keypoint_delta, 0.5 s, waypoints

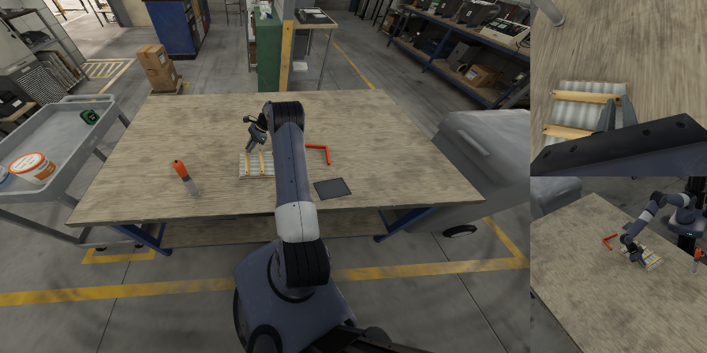R -86 642 666, -51 83 -24, -40 2 91, 14. Base. Camera 688, 0 80 60, 100 0 0

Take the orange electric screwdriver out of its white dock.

R500482497499501504499500504 B500499500
